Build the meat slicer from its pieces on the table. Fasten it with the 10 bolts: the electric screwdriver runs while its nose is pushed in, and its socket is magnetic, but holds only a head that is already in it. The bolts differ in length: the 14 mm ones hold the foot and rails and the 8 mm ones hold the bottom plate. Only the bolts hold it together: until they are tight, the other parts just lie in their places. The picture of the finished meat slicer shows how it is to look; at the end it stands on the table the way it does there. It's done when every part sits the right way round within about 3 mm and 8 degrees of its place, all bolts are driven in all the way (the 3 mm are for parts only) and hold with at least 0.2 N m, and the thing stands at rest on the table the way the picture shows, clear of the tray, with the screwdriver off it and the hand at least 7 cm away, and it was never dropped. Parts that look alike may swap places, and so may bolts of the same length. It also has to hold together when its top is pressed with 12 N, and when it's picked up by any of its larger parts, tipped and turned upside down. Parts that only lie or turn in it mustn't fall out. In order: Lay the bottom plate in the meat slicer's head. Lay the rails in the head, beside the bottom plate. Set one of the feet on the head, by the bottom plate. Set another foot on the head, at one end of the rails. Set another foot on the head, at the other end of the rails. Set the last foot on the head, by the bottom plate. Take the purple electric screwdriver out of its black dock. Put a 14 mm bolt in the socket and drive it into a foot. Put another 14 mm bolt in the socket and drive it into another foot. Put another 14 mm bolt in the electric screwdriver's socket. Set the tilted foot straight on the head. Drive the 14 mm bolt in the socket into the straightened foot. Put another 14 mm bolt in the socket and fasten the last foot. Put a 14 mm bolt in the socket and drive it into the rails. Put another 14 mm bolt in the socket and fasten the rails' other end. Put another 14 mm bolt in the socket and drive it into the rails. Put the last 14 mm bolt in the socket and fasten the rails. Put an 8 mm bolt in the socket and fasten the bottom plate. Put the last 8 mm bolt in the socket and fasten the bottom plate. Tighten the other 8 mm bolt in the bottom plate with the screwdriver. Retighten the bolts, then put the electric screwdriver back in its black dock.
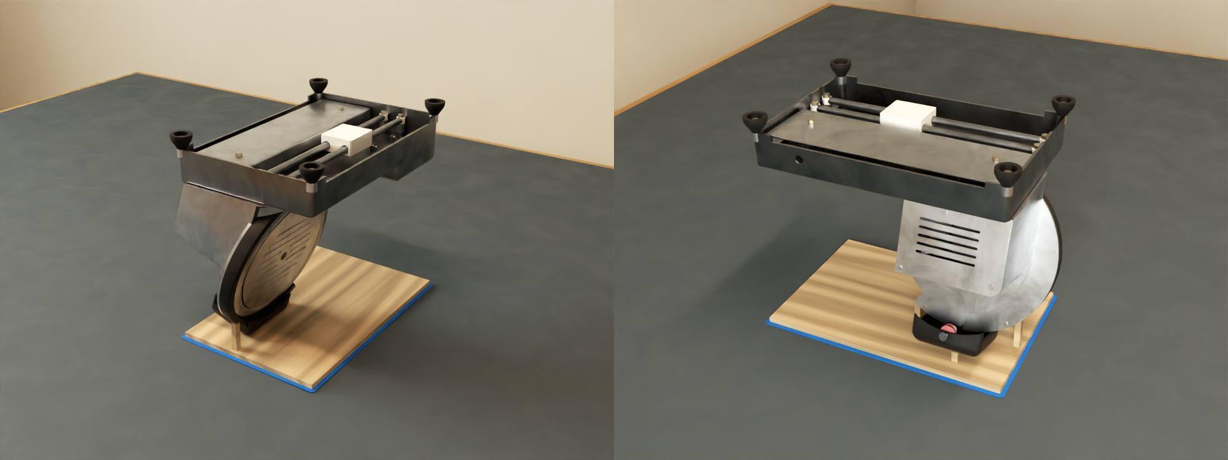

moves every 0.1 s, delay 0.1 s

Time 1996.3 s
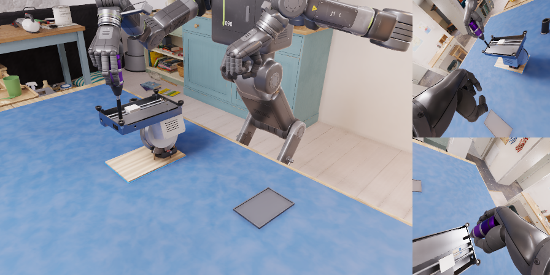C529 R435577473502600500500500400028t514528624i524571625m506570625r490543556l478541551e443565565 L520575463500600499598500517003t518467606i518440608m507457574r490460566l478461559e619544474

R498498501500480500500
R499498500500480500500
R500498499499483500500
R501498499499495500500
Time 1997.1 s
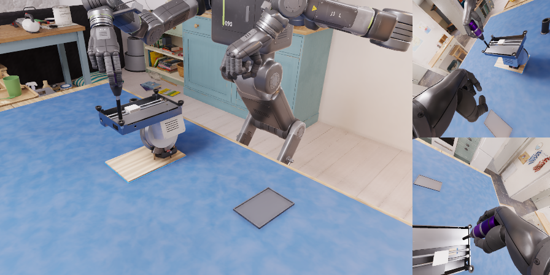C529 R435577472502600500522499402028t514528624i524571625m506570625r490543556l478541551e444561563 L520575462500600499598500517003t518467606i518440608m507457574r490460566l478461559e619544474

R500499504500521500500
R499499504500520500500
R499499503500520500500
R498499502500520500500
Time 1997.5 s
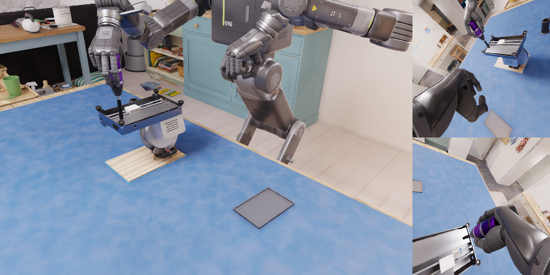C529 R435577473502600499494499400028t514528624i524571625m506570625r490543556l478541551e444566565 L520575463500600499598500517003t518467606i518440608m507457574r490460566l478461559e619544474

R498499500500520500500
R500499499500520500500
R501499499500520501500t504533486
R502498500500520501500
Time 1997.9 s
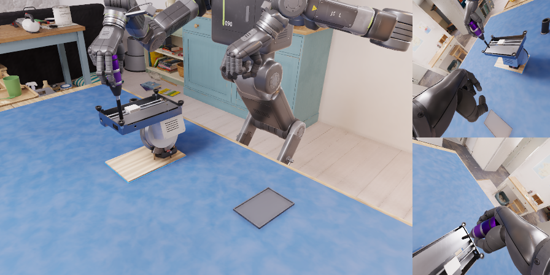C529 R434578472502600499467500406028t514528624i524571625m506570625r490543556l478541551e445567564 L520575463500600499598500517003t518467606i518440608m507457574r490460566l478461559e619544474

R503498501500520500500
R503498502500520500500
R502498504500517500500
R501499504500504500500
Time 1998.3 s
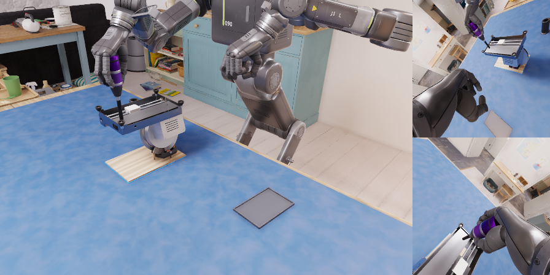C529 R435578472502600499442500419028t514528624i525571625m506571625r490543556l478541551e448568562 L520575462500600499598500517003t518467606i518440608m507457574r490460566l478461559e619544474

R499499504500490500500
R497499503500482500500
R497499502500480500500
R498499501500480500500
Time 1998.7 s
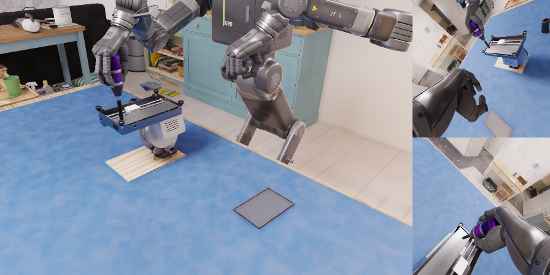C529 R435578473501600498447499415028t515528624i525571625m506570625r490543556l478541551e447568563 L520575463500600499598500517003t518467606i518440608m507457574r490460566l478461559e619544474

R499499500500481500500
R500499501500487500500
R500499501
hold
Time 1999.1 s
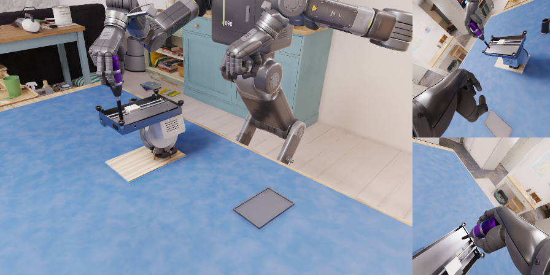C529 R435578472502600499469499405028t515528624i525571625m506570625r490543556l478541551e445568564 L520575463500600499598500517003t518467606i518440608m507457574r490460566l478461559e619544474

hold
hold
Rt502533486e515509492
hold
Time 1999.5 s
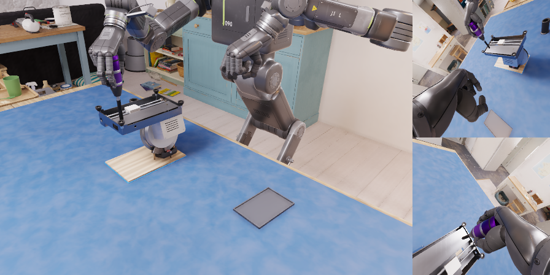C529 R435578472502600499469499405028t515528624i525571625m506570625r490543556l478541551e445568564 L520575463500600499598500517003t518467606i518440608m507457574r490460566l478461559e619544474

hold
hold
R500501502500497500500
R500506502500490500500
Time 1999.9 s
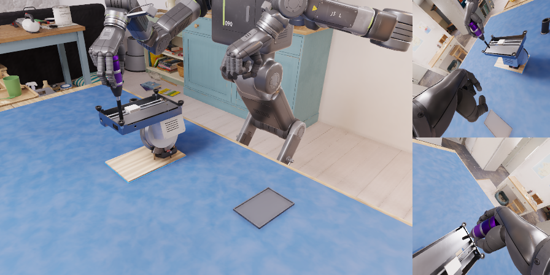C529 R435578472502600499469499405028t514528624i525571625m506570625r490543556l478541551e449570562 L520575462500600499598500518003t518467606i518440608m507457574r490460566l478461559e619544474

R500511502500486500500
R500512502500490500500
R499511502
Rt512532487i497488497
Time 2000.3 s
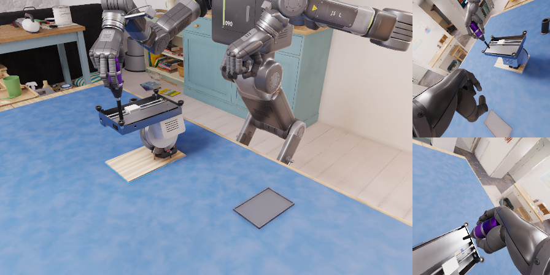C529 R436579472501600498483498401027t507528623i525569625m507572625r490543556l478541551e448570563 L520575463500600499598500517003t518467606i518440608m507457574r490460566l478461559e619544474

R497511502t514533487
Rt511533487i497487497
R498512501
Rt506532487i497485496m499483495
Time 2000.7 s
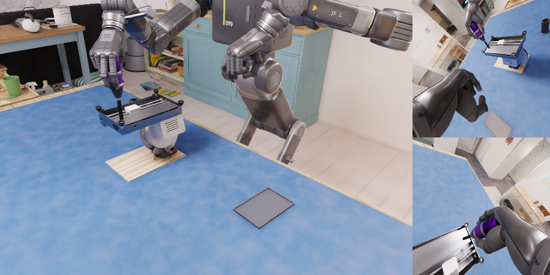C529 R435579472501600497483498401028t512528624i525570625m507571624r490543556l478541551e448571564 L520575463500600499598500517003t518467606i518440608m507457574r490460566l478461559e618544474

R499512501
hold
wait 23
R498510501
R498507501
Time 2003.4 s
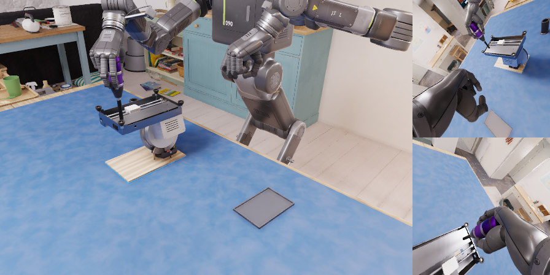C529 R435579472501600497483498401028t513528624i524571625m506571624r490543556l478541551e448571563 L520575463500600499598500517003t518467606i518440608m507457574r490460566l478461559e619544474

R498504501e497498502
R499499502e493493503
R499491502e490488503
R499487502
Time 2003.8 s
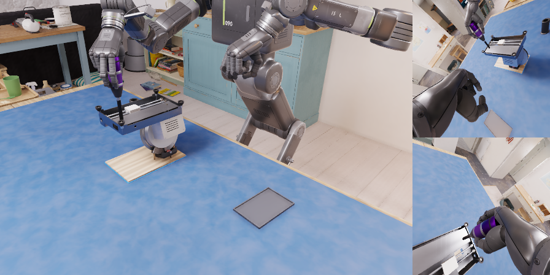C529 R435578472501600499483499401028t513528624i524571625m506571625r490543556l478541551e447569564 L520575463500600499598500517003t518467606i518440608m507457574r490460566l478461559e619544474

R499485502
R500483502
R501489502
hold
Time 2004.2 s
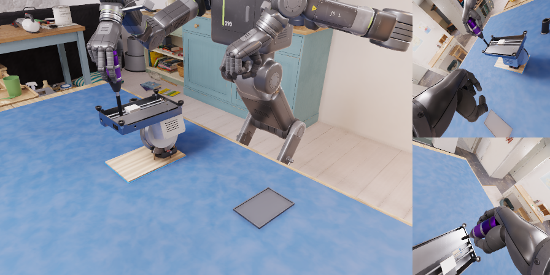C529 R435574472502600499483499401028t514528624i524571625m506570625r490543556l478541551e445565564 L520575463500600499598500517003t518467606i518440608m507457574r490460566l478461559e619544474

hold
hold
Rt504533487
R501498502
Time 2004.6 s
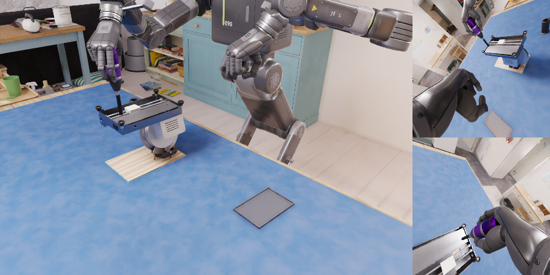C529 R435574472502600499483499401028t514528624i524571625m506570625r490543556l478541551e445565564 L520575462500600499598500517003t518467606i518440608m507457574r490460566l478461559e619544474

hold
hold
hold
Rt503532487
hold
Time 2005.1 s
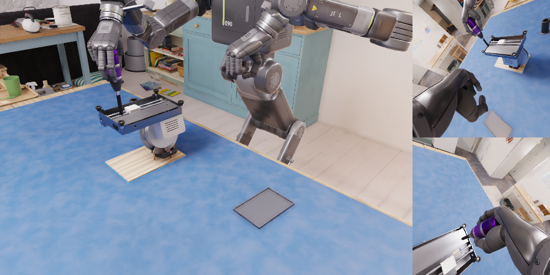C529 R435574472502600499483499401028t514528624i524571625m506571625r490543556l478541551e445565564 L520575463500600499598500517003t518467606i518440608m507457574r490460566l478461559e619544474

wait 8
Rm500483493
hold
hold
hold
hold
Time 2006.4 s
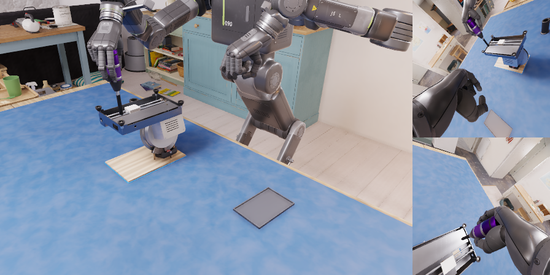C529 R435574472502600499483499401028t514528624i524571625m506571625r490543556l478541551e445565564 L520575463500600499598500517003t518467606i518440608m507457574r490460566l478461559e619544474

hold
hold
hold
hold
hold
hold
hold
hold
hold
hold
hold
hold
hold
hold
Rt503532487m499483493
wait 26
Rt503532488
hold
hold
Rt503532487
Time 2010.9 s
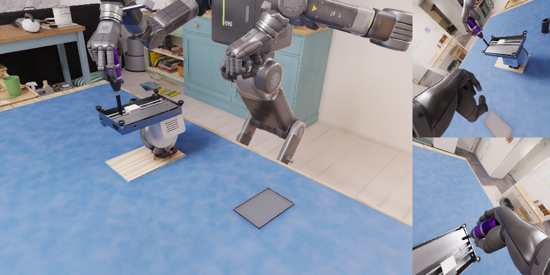C529 R435574472502600499483499401028t513528624i524571625m506571625r490543556l478541551e445565564 L520575463500600499598500517003t518467606i518440608m507457574r490460566l478461559e619544474

hold
hold
Rm500482493
hold
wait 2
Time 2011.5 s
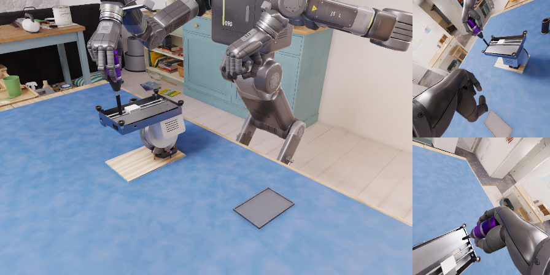C529 R435574472502600499483499401028t513528624i524571625m506571625r490543556l478541551e445565564 L520575463500600499598500517003t518467606i518440608m507457574r490460566l478461559e619544474

hold
hold
hold
hold
hold
hold
hold
Rt504532487
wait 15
Rt505532487
hold
hold
Rt504532487
hold
hold
hold
hold
hold
Rm500482492
hold
hold
hold
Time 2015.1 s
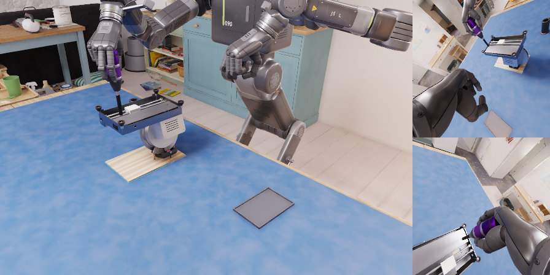C529 R435574472502600499483499401028t514528624i524571625m506570625r490543556l478541551e445565564 L520575463500600499598500517003t518467606i518440608m507457574r490460566l478461559e619544474

hold
hold
Rt503532487
hold
hold
hold
hold
hold
hold
hold
hold
hold
hold
Ri498485496
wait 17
Rt504532487
hold
hold
hold
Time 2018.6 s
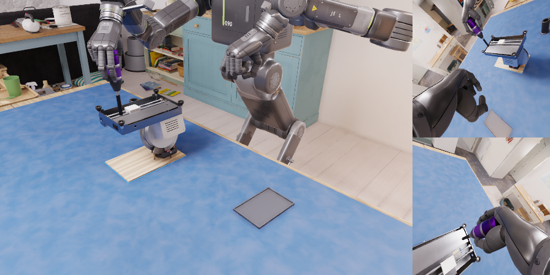C529 R435574472502600499483499401028t513528624i525571625m506570625r490543556l478541551e445565564 L520575463500600499598500517003t518467606i518440608m507457574r490460566l478461559e619544474

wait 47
Rt505533487
hold
hold
hold
Rt503533487
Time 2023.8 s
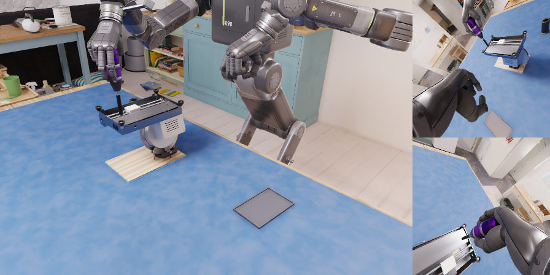C529 R435574472502600499483499401028t515527624i525571625m506570625r490543556l478541551e445565564 L520575463500600499598500517003t518467606i518440608m507457574r490460566l478461559e619544474

hold
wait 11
Rt502533487
hold
hold
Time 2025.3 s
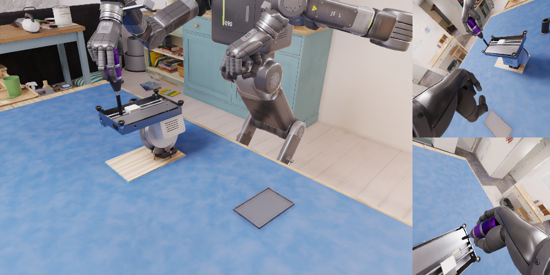C529 R435574472502600499483499401028t514528624i525571625m506570625r490543556l478541551e445565564 L520575463500600499598500517003t518467606i518440608m507457574r490460566l478461559e619544474

hold
Rt504532487
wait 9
Rt505533487
hold
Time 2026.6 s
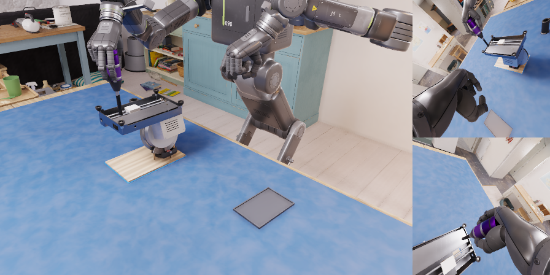C529 R435574472502600499483499401028t513528624i525571625m506571625r490543556l478541551e445565564 L520575463500600499598500517003t518467606i518440608m507457574r490460566l478461559e619544474

hold
hold
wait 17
Rt503533487
R500497502
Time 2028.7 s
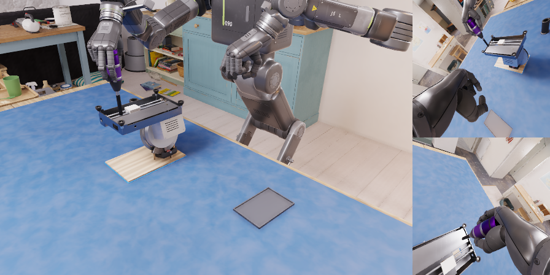C529 R435574472502600499483499401028t514528624i525571625m506570625r490543556l478541551e445565564 L520575463500600499598500517003t518467606i518440608m507457574r490460566l478461559e619544474

R498495503499500501500
R495493506497500503500e494501507
R487492513492501508500
R479492520487501512500
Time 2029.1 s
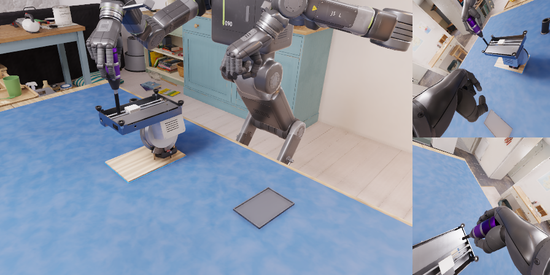C529 R433573473499600496483496402028t513528624i525571625m506570625r490543556l478541551e444565565 L520575462500600499598500517003t518467606i518440608m507457574r490460566l478461559e619544474

R471493530482500517500t504533487e476529545
R466495539480499520500
R467500547480497520500
R471503550483494518500
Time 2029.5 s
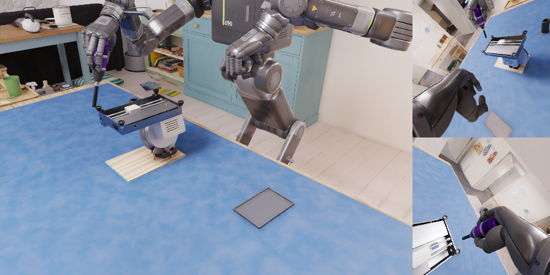C529 R420571485475593472487469406028t513528624i525571625m506570625r490543556l478541551e435576581 L520575463500600499598500517003t518467606i518440608m507457574r490460566l478461559e619544474

R477506554488491515500
R484509555493489510500
R492512557498487505500
R498513557503485501500
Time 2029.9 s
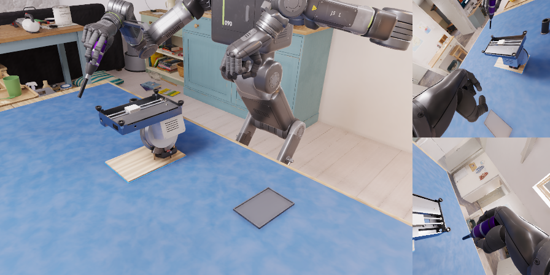C529 R412574505464581455506453412028t514527624i525571625m506570625r490543556l478541551e430587610 L520575463500600499598500517003t518467606i518440608m507457574r490460566l478461559e619544474

R504514556508485497500
R508514556511485494500
R511514555514485492500
R513513554516486491500
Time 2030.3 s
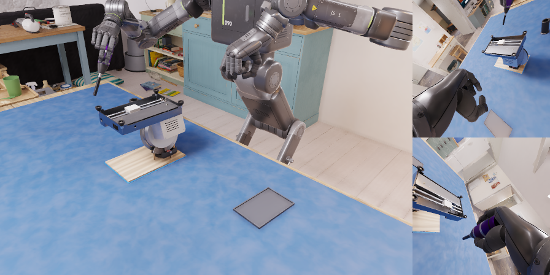C529 R414580527476587457523462410028t514527624i525571625m506570625r490543556l478541551e428583634 L520575463500600499598500517003t518467606i518440608m507457574r490460566l478461559e619544474

R515513554517489490500
R515512554518492489500
R513511553519496490500
R511509550519500491500
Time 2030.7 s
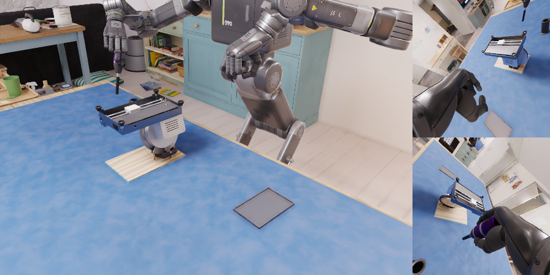C529 R420586549492597475532479407028t514528624i525571625m506570625r490543556l478541551e427575650 L520575463500600499598500517003t518467606i518440608m507457574r490460566l478461559e619544474

R509509543517503492500
R507510534513504494500
R504512523509503496500
R502512513506502498500
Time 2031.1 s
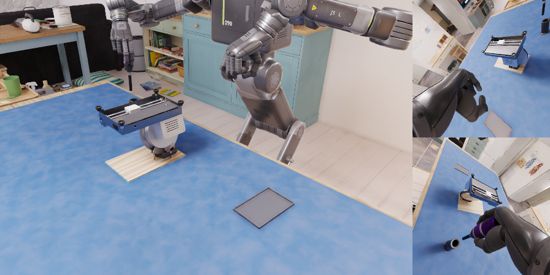C529 R423591566500600495527496404028t514528624i525571625m506570625r490543556l478541551e429567661 L520575463500600499598500517003t518467606i518440608m507457574r490460566l478461559e619544474

R500510506
R500507502501501499500
hold
hold
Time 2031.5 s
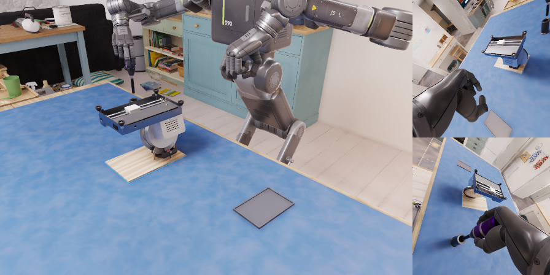C529 R424595568502600499526499403028t514528624i525571625m506570625r490543556l478541551e430565664 L520575463500600499598500517003t518467606i518440608m507457574r490460566l478461559e619544474

R500498500i497486496
hold
hold
hold
hold
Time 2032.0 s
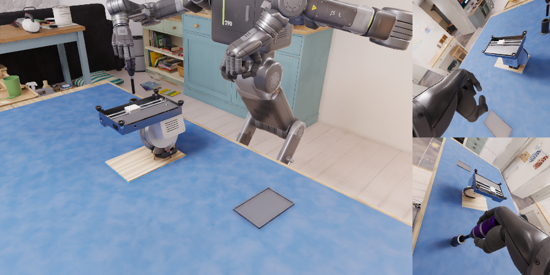C529 R424595568502600499526499403028t514528624i524571625m506570625r490543556l478541551e430566664 L520575463500600499598500517003t518467606i518440608m507457574r490460566l478461559e619544474

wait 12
Rt503533487
hold
hold
hold
Ri498486497
hold
hold
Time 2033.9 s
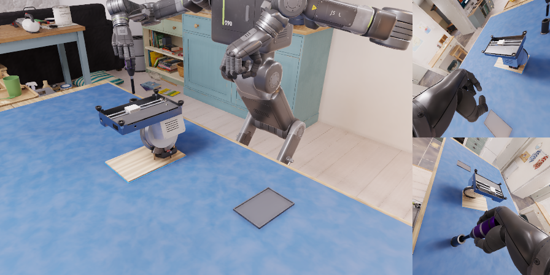C529 R424595568502600499526499403028t513528624i524571625m506570625r490543556l478541551e430566664 L520575463500600499598500517003t518467606i518440608m507457574r490460566l478461559e619544474

Ri498486496
hold
R500499500
R500500499
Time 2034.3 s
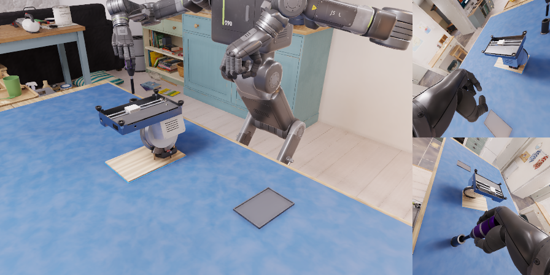C529 R424595568502600499526499403028t513528624i524571625m506570625r490543556l478541551e430566664 L520575463500600499598500517003t518467606i518440608m507457574r490460566l478461559e619544474

R500504499
R500509498
R501515498
R500521499
